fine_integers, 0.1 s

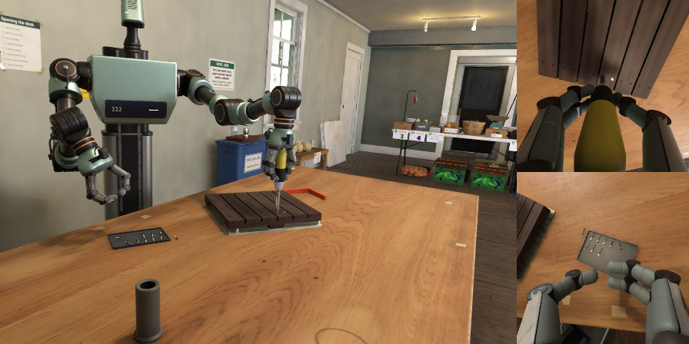R 607 -143 870, 32 45 -83, 45 -85 -29, 11, tips 0 -15 130, 12 14 131, -12 13 131. L 683 314 923, 0 -1 -100, -8 100 -1, 23, tips 0 21 145, 12 -19 146, -12 -20 146. Base. Camera 1605 -280 1168, -85 48 -21, 48 88 5
60722,-14343,87047,-26277,-5413,-5931,1083,0,-1455,12970,1151,1380,13069,-1152,1295,13077,68349,31423,92317,1184,-31362,173,2327,0,2099,14506,1152,-1901,14600,-1151,-1975,14582,0,0,0

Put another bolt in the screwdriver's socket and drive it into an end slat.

60815,-14300,86991,-26285,-5416,-5915,1097,0,-1449,12979,1151,1442,13076,-1151,1326,13053,68283,31392,91226,1162,-31297,254,868,0,-132,13549,1151,-238,14029,-1151,-405,14058,0,2,-3
